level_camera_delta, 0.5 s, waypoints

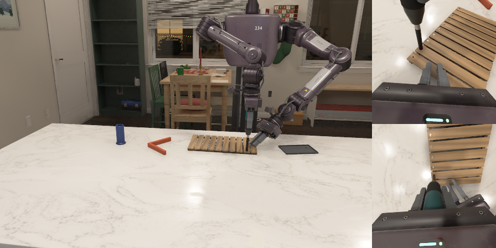R 272 373 1195, 0 100 0, 15 0 99, 33. L 313 484 1253, -73 63 -28, -36 0 93, 12. Base. Camera 1273, 0 30 95, 100 0 0

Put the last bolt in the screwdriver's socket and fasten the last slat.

R497467501500500500467 L502498501500500499500 B500500500
